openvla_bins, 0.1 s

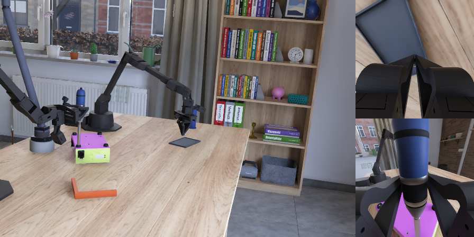R -363 -37 1536, 59 -18 79, 81 18 -56, 34. L 28 73 1983, -7 97 22, -54 -22 81, 2. Camera 1298, 7 -97 -22

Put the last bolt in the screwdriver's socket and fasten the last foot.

128 128 128 128 128 128 114 126 128 125 127 120 129 0
